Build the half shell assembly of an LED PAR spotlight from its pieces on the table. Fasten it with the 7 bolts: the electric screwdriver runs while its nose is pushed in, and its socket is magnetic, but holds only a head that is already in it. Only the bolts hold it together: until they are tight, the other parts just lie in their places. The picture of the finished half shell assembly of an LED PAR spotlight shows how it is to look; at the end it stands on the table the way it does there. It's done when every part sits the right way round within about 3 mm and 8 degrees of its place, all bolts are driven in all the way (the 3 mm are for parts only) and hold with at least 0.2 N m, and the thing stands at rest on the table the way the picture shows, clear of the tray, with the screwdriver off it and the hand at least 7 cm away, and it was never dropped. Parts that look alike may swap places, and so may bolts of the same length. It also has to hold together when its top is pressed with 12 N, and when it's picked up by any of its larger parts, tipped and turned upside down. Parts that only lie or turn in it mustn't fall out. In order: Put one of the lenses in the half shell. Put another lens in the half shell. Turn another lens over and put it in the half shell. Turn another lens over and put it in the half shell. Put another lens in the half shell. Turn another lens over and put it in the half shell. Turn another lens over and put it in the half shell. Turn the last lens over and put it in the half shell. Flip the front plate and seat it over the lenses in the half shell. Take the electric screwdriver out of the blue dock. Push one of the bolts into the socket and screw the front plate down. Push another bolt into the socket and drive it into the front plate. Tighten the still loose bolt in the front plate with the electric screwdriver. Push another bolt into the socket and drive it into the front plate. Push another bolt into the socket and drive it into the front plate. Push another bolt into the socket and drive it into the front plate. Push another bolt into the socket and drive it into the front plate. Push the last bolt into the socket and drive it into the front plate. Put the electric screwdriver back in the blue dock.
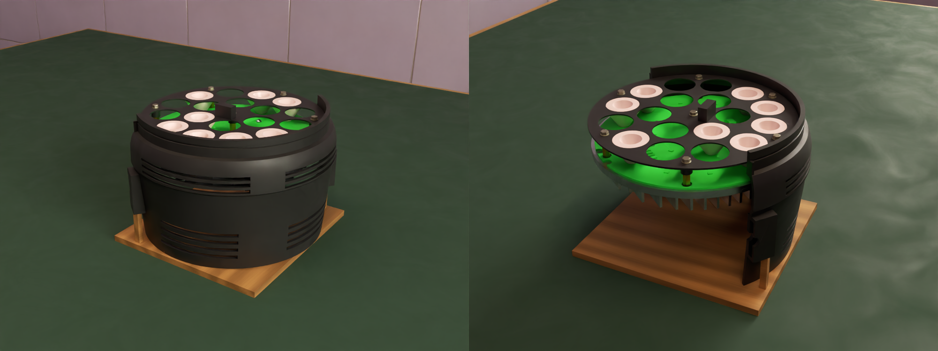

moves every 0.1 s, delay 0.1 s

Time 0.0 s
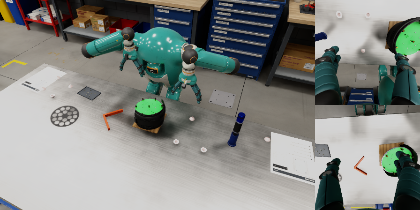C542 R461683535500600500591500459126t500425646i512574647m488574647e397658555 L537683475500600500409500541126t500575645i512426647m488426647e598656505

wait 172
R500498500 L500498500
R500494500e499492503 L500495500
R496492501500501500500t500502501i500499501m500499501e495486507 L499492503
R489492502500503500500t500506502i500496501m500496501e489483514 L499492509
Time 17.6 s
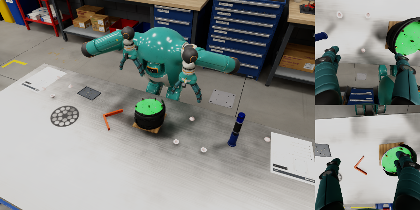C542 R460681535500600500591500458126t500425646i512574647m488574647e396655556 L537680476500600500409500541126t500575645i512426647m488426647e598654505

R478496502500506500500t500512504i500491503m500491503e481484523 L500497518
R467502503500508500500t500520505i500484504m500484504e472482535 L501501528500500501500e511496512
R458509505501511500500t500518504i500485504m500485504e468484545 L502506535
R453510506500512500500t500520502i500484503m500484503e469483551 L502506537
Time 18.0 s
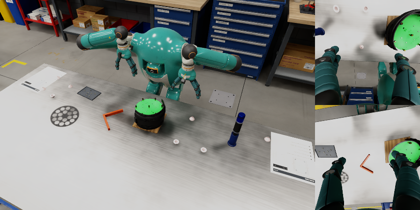C542 R447681537500600500585500448098t500444651i512559651m488559651e385648570 L537681487499600499409500541126t500575645i512426647m488426647e602652510

R450516506501513500500t500509500i500493501m500493501e472493550 L502512532
R449517506501513500500t500510499i500491500m500491500 L503509522501500499500e509497509
R449517506501513500500t500503498i500496498m500496498 L502505512
R448516506500513500500t500509497i500491498m500491498 L501502505
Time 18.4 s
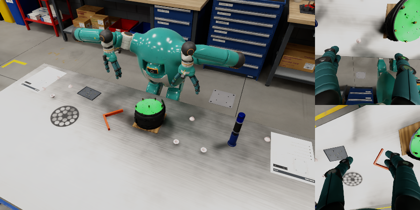C542 R425688539501600501574501432073t500457651i512548652m488548652e374648590 L538684497500600499409500541126t500575645i512426647m488426647e606651514

R449518506501513500500t500505496i500494497m500494497
R449516505501513501500t500513494i500488496m500488496 L500500500
R449516505501513501500t500492497i500502497m500502497
R449516506501513501500t500485499i500509498m500509498
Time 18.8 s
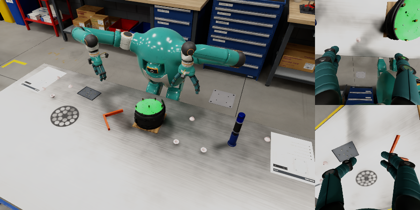C542 R403696541501600503559502419055t500466645i512538647m488538647e369652605 L538685497500600500409500541126t500575645i512426647m488426647e607651514

R450517506501513501500t500491500i500504499m500504499
R449518506500513501500t500496500i500502500m500502500
R449518506500513501500t500502500i500499500m500499500
R449517505501513501500t500509499i500494499m500494499
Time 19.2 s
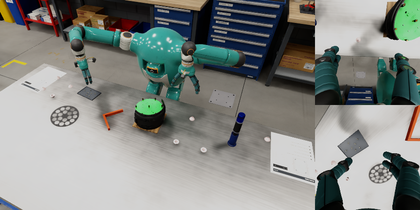C542 R381703544501600503542503409072t500455646i512544647m488544647e367655615 L538685497500600500409500541126t500575645i512426647m488426647e607651514

R450516505501513501500t500516498i500488499m500488499e500501509
R450516506501513501500t500524495i500481497m500481497
R450515506500513501500t500521495i500482497m500482497
R449516506500513501500t500515497i500485498m500485498
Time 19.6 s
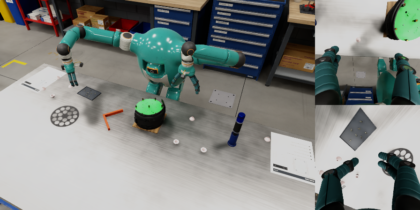C542 R359710546502600505524504403031t500478642i512526644m488526644e367657617 L538685497500600500409500541126t500575645i512426647m488426647e606652514

R449516506501513501500t500505500i500492500m500492500
R450517506501513501500t500488505i500506503m500506503
R451517505501513502500t500490505i500505503m500505503
R450516505501513502500t500494503
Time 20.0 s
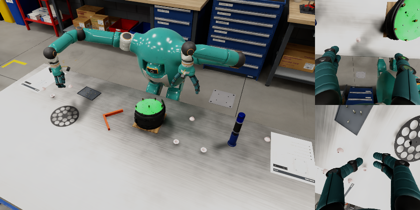C542 R337717549502600506504506400032t500475645i512525646m488525646e366660614 L538685497500600500409500541126t500575645i512426647m488426647e606652514

R451516504500512502500
R455515504500511501500t500508498i500494499m500494499e501510474
R464511503501509501500t500514496i500489497m500489497
R475508502501506501500t500521492i500483495m500483495
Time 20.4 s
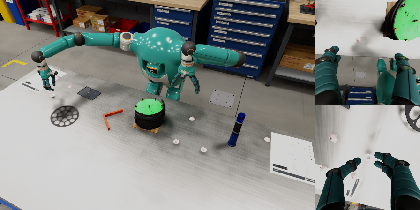C542 R318723550502600506488507401021t500481644i512520646m488520646e366665603 L538685497500600500409500541126t500575645i512426647m488426647e607651514

R486507501500504501500t500515494
R494502500t500491504i500505503m500505503
Ri500510504m500510504
hold
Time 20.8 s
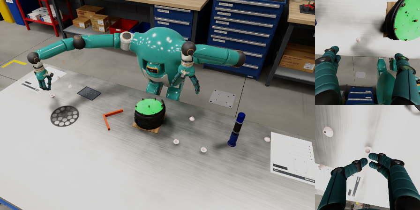C542 R314725551502600506484507401015t500484644i512516646m488516646e367667599 L538685497500600500409500541126t500575645i512426647m488426647e607651514

hold
hold
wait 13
R500503500
R499507500
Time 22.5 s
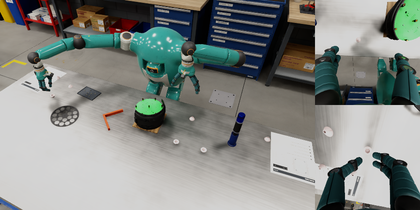C542 R314725551501600506484506401023t500479645i512520646m488520646e367667599 L538685497500600500409500541126t500575645i512426647m488426647e607651514

R500512500
R500516500
R500520501
R501521501
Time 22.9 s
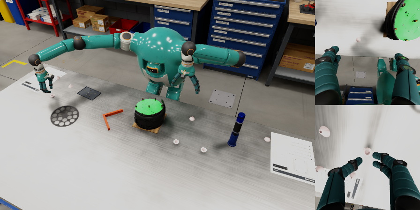C542 R314730551501600506484507401023t500479645i512520646m488520646e367670599 L538685497500600500409500541126t500575645i512426647m488426647e607651514

R501518500
R500514500
R500510500
R500506500
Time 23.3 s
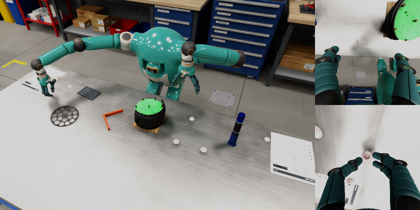C542 R314738551502600506484507401023t500479645i512520646m488520646e367673600 L538685497500600500409500541126t500575645i512426647m488426647e607651514

hold
hold
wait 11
R500501500
hold
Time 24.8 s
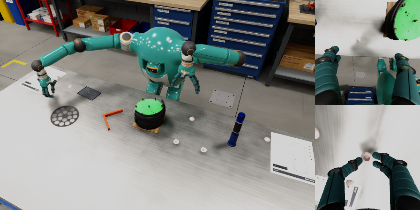C542 R314739551501600506484506401023t500479645i512520646m488520646e367673600 L538685497500600500409500541126t500575645i512426647m488426647e607651514

R500502500
R500502500
R500502500
hold
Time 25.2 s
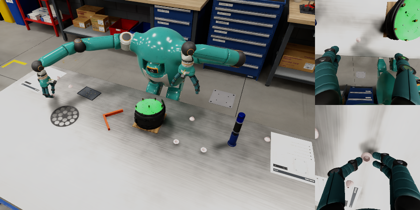C542 R314739551501600506484506401023t500479645i512520646m488520646e367673599 L538685497500600500409500541126t500575645i512426647m488426647e607651514

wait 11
Rt500503500i500497500m500497500
Rt500505500i500495500m500495500
hold
Rt500505500i500495500m500495500
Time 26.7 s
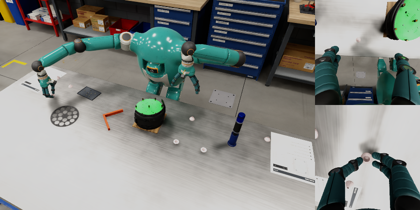C542 R314740551501600506484506401017t500482645i512516647m488516647e367673599 L538685497500600500409500541126t500575645i512426647m488426647e607651514

Rt500505500i500495500m500495500
Rt500505500i500495500m500495500
Rt500501500i500499500m500495500
R500501500t500503499i500498499m500498499
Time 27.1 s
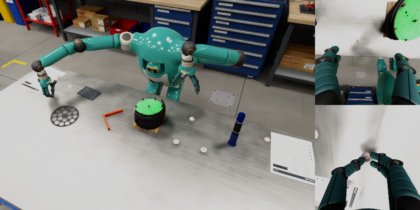C542 R314739551501600506484506401010t500486646i512513647m488513647e367673599 L538685497500600500409500541126t500575645i512426647m488426647e607651514

Rt500505498i500496498m500496498
R500500500
R500498500
R500496500
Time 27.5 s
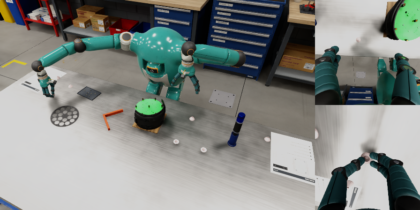C542 R314739551501600506484506401010t500485646i512513647m488513647e367673599 L538685497500600500409500541126t500575645i512426647m488426647e607651514

R500495500
hold
hold
hold
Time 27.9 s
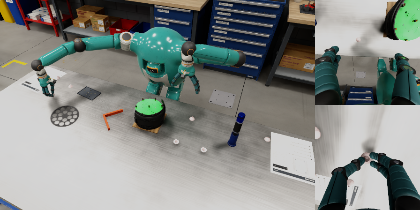C542 R314738551501600506484506401010t500485646i512513647m488513647e367672600 L538685497500600500409500541126t500575645i512426647m488426647e607651514

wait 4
R500497500 L500497500
R499489499e501488499 L500490500499500500500e500493501
R499479499500500501500e503479498 L500480501e500482503
R499471499499500501500e505473497 L500473501499500501500e501473504
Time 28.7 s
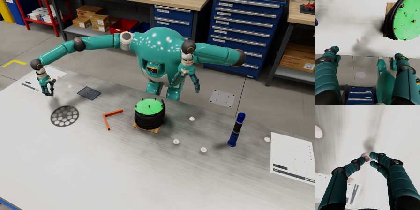C542 R314735551501600506484506401010t500485646i512513647m488513647e367671599 L538682497500600499409500541126t500575645i512426647m488426647e606650514

R500469500e507471495 L500471501e502467505
R500471500e509473492 L500472500e502466506
R501476500e511478489 L500475500e501468505
R501483501e512485486 L500482499e501474503
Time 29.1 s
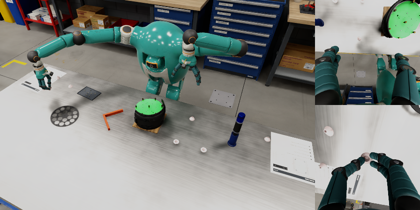C542 R314721551501600505484505401010t500485646i512513647m488513647e369659597 L538669498499600499409500541126t500575645i512426647m488426647e607637517

R501494501501500500500e512494486 L500493499501500499500
R501503501 L499501498e500495498
R500506501501500500500
hold
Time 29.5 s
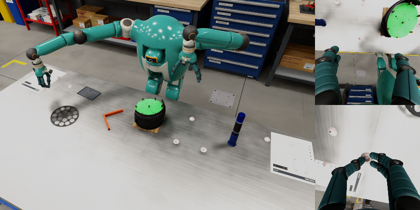C542 R315720551501600507484507402010t500485646i512513647m488513647e374656592 L538667497500600500409500541126t500575645i512426647m488426647e606630517

R499496499
hold
L501499501
hold
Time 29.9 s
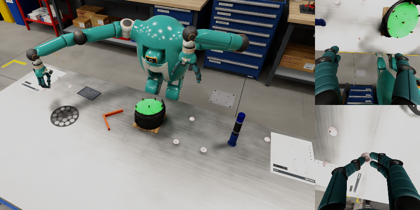C542 R314719551501600507484507401010t500485646i512513647m488513647e373655592 L538666497500600499409500541126t500575645i512426647m488426647e606630517

hold
B500503500
B501506500
B501510500
B501514500
